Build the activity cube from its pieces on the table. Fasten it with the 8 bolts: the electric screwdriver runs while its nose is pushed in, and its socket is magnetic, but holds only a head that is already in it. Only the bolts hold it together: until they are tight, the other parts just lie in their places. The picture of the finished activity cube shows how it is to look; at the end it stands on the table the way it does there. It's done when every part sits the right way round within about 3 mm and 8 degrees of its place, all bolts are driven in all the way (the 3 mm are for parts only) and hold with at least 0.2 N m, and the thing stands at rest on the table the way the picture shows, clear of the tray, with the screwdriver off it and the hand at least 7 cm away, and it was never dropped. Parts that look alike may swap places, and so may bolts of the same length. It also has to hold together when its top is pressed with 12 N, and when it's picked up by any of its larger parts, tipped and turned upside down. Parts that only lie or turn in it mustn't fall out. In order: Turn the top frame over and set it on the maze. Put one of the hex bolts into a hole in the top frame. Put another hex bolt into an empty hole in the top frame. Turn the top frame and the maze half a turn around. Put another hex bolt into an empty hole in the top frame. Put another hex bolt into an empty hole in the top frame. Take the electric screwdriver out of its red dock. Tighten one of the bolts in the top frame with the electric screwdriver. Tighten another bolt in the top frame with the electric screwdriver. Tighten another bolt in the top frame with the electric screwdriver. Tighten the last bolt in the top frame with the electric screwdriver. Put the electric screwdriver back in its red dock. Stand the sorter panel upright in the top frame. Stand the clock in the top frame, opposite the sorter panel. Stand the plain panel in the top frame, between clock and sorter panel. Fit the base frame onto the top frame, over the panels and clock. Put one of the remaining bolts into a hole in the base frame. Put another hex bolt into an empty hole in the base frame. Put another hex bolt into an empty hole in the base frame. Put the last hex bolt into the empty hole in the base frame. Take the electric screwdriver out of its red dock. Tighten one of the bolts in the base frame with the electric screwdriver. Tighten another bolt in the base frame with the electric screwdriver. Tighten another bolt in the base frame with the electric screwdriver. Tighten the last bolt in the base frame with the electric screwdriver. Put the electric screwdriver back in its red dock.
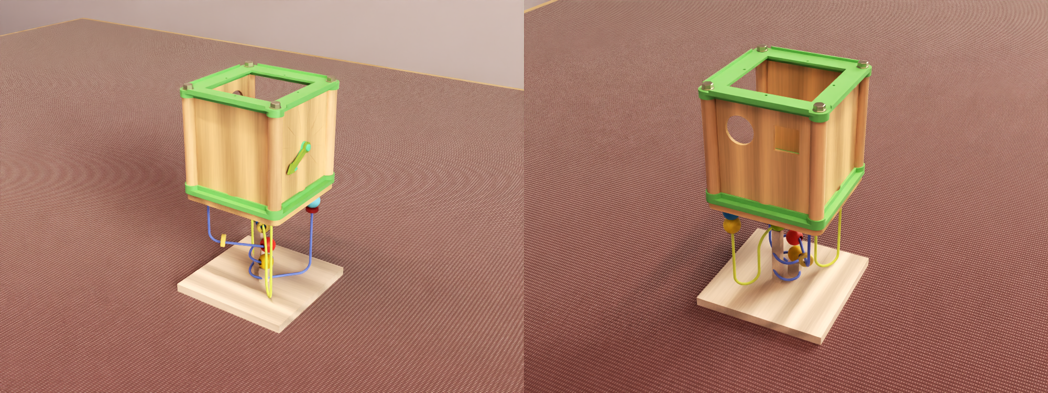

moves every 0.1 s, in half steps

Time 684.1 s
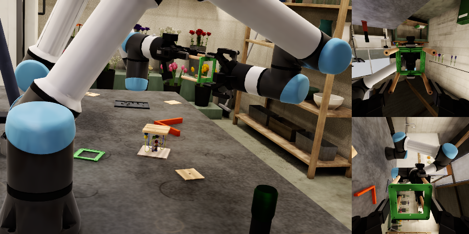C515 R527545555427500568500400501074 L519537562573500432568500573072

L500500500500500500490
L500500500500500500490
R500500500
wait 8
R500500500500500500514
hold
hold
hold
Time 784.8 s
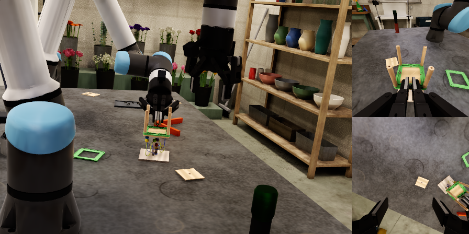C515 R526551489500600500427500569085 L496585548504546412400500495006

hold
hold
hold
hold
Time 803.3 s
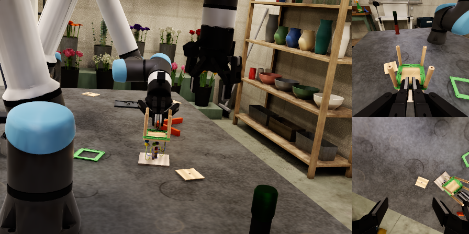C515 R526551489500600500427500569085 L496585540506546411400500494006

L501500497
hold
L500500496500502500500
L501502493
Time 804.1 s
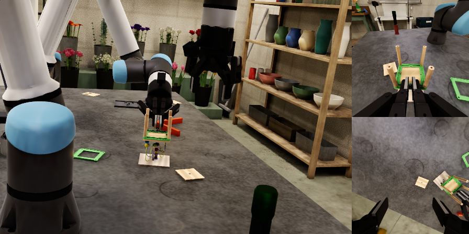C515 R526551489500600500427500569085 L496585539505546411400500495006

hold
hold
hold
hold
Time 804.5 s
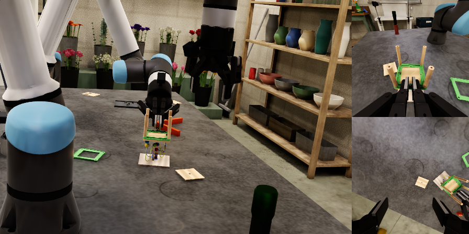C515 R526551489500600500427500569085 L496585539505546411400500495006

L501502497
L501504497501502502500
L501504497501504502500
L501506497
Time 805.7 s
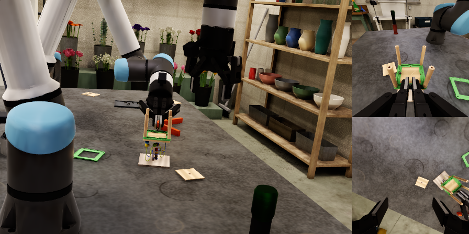C515 R526551489500600500427500569085 L497585538503546411400500497006

hold
hold
hold
hold
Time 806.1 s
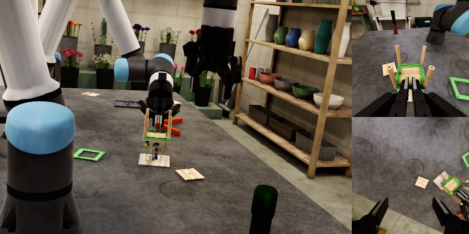C515 R526551489500600500427500569085 L497585538503546411400500497006

hold
hold
hold
hold
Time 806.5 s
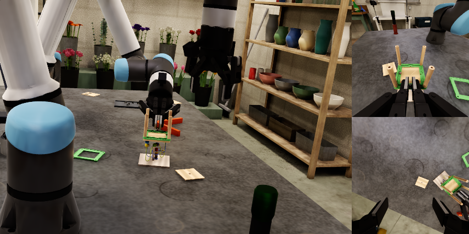C515 R526551489500600500427500569085 L497585538503546411400500497006

hold
hold
hold
hold
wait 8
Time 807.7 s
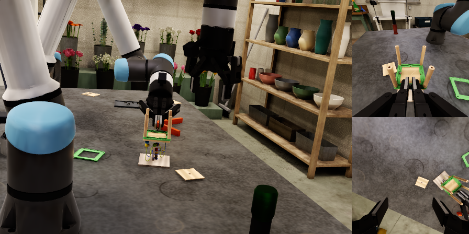C515 R526551489500600500427500569085 L497585538503546411400500497006

L501498497
L501496493
L501496490
L501500490
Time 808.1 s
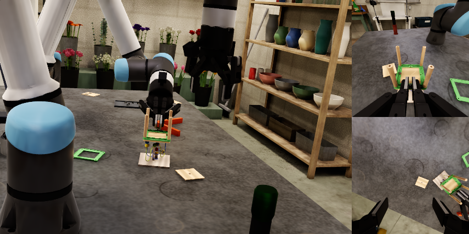C515 R526551489500600500427500569085 L497584537503546411400500497006

L501502493
L500500496
hold
hold
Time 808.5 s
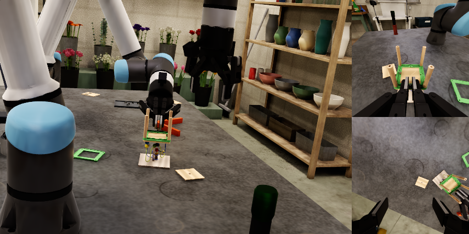C515 R526551489500600500427500569085 L497584536503546411400500496006

hold
hold
hold
hold
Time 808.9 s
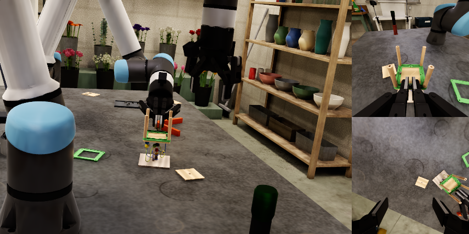C515 R526551489500600500427500569085 L497584536503546411400500496006

hold
hold
hold
hold
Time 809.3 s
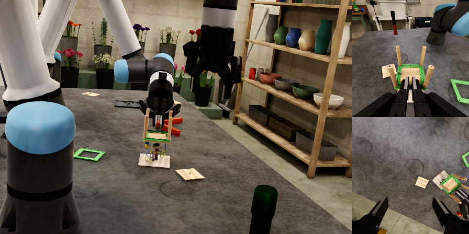C515 R526551489500600500427500569085 L497584536503546411400500496006

hold
hold
hold
hold
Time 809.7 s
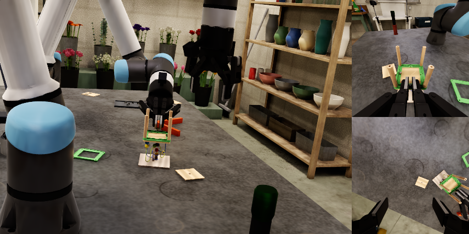C515 R526551489500600500427500569085 L497584536503546411400500496006

hold
hold
hold
hold
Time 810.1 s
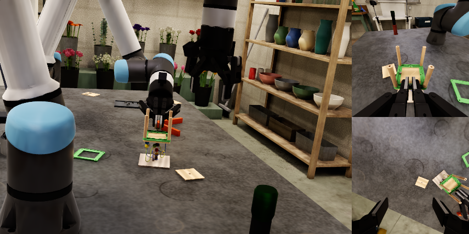C515 R526551489500600500427500569085 L497584536503546411400500496006

hold
hold
hold
hold
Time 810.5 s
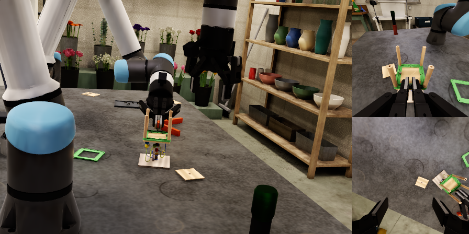C515 R526551489500600500427500569085 L497584536503546411400500496006

hold
hold
hold
hold
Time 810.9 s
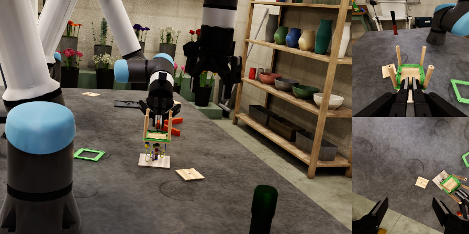C515 R526551489500600500427500569085 L497584536503546411400500496006

hold
hold
hold
hold
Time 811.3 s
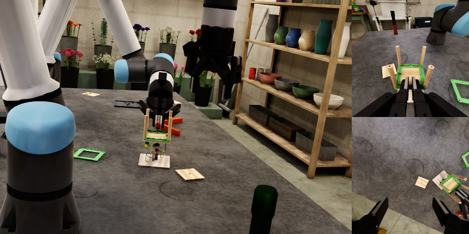C515 R526551489500600500427500569085 L497584536503546411400500496006

hold
hold
hold
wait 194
L501498502
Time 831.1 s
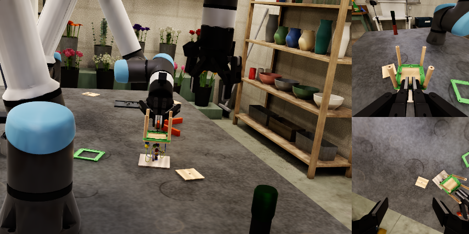C515 R526551489500600500427500569085 L497584536503546411400500496006

L500494504
L499492503
L500492500
L500494500
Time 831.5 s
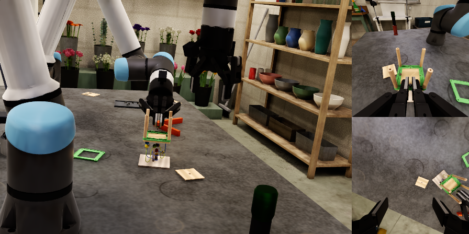C515 R526551489500600500427500569085 L497583537503546411400500496006

hold
L500498500
hold
L500500500
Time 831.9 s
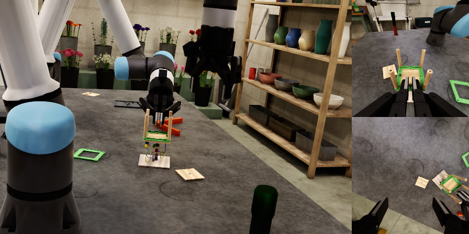C515 R526551489500600500427500569085 L497582537503546411400500497006

hold
hold
hold
hold
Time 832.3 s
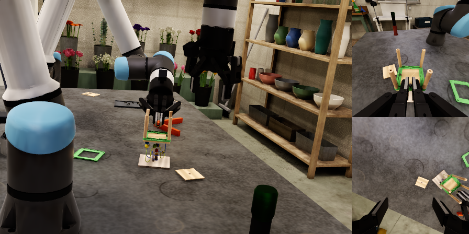C515 R526551489500600500427500569085 L497582537503546411400500497006

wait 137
L500502500
L500504500499498498500
L501506497
L502506495
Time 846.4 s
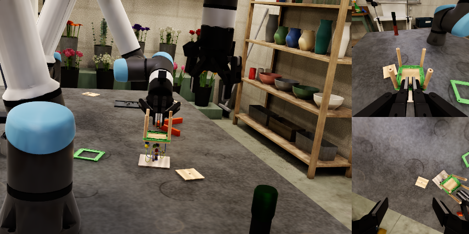C515 R526551489500600500427500569085 L497583537504546411400500496006

L501506493500498500500
L499506494
L500504496
L501504497
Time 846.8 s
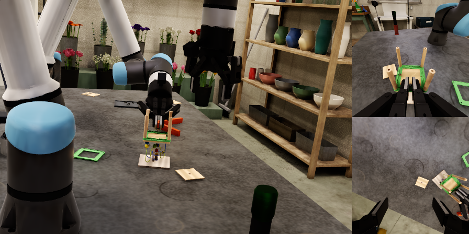C515 R526551489500600500427500569085 L497584535505546411400500495006

hold
hold
hold
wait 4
L500500500498502501500
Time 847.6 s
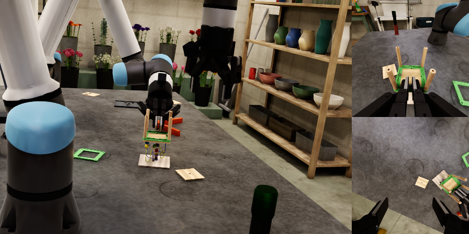C515 R526551489500600500427500569085 L497585535505546411400500495006

L500502500
hold
L500504500
hold
hold
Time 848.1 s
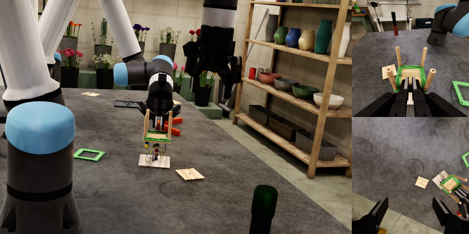C515 R526551489500600500427500569085 L497585535504545411400500496006

L499502498
hold
hold
L501502497
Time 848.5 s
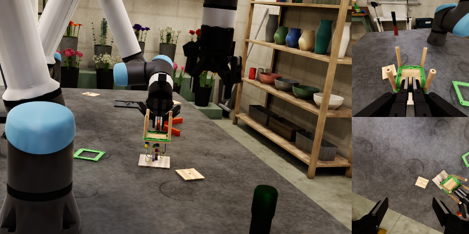C515 R526551489500600500427500569085 L497585535504545411400500496006

hold
L501502497
hold
L499500498
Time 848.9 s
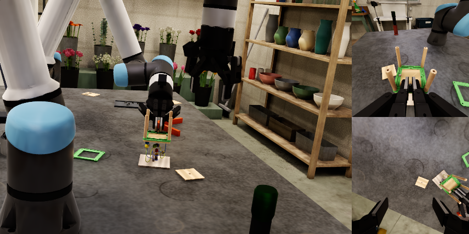C515 R526551489500600500427500569085 L497585535504545411400500496006

hold
L500502500
L500504500
hold
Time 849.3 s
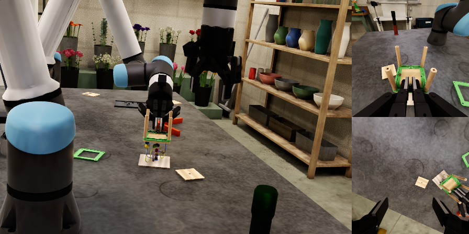C515 R526551489500600500427500569085 L497586534504545411400500496006

L501502502
L501502502
L500502500
L500502500
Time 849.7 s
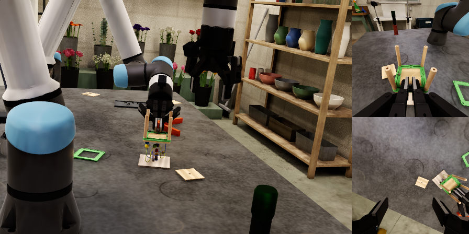C515 R526551489500600500427500569085 L497586535504545411400500496006

hold
hold
hold
hold
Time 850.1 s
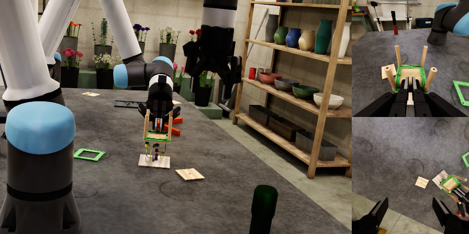C515 R526551489500600500427500569085 L497586535504545411400500496006

hold
hold
hold
hold
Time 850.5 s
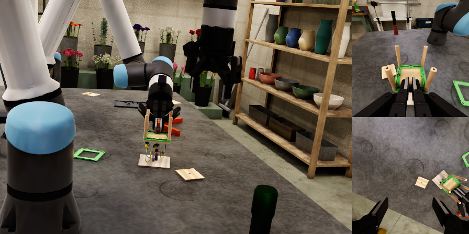C515 R526551489500600500427500569085 L497586535504545411400500496006

hold
hold
hold
hold
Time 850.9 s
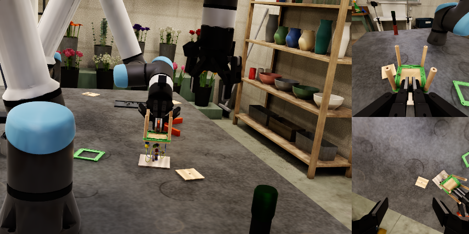C515 R526551489500600500427500569085 L497586535504545411400500496006

hold
hold
hold
hold
